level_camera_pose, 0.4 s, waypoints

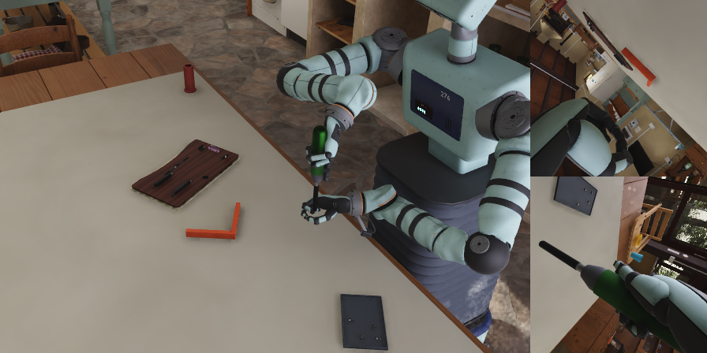R 78 691 992, -87 49 -9, 20 18 -96, 0, tips 57 79 66, 17 29 71, 4 21 56. L 99 878 1019, -76 8 -64, 65 5 -76, 0, tips 15 -32 90, 16 -43 91, 5 -36 59. Base. Camera 1003, 0 59 80, 100 0 0
R520673498413549491520518404000t500500500i500500500m500500500 L525719505424508436565505424000t500500500i500500500m500500500 B500500500

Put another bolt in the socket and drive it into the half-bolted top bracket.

R518674499417549476537518409000t497500502i500499494m500504494 L525719505424508436565506424000t500500499i500501500
